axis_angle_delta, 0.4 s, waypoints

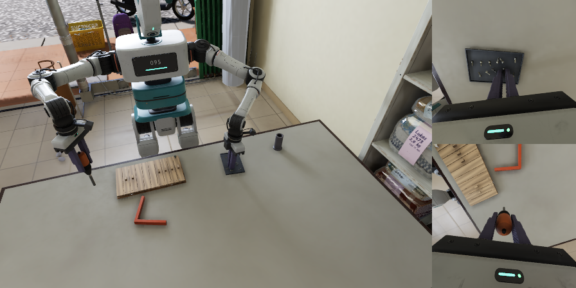R 552 -338 1013, 0 1 -100, 87 -50 0, 38. L 491 270 776, 1 -8 -100, 99 14 0, 9. Base. Camera 1398 -36 1761, -73 18 -66, 26 97 -2

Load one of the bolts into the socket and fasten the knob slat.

right position: 0.0 0.0 0.1; rotation: 0.19 -0.91 0.36 0.3; gripper: 2.8
left position: 0.0 0.0 -0.1; gripper: 0.0
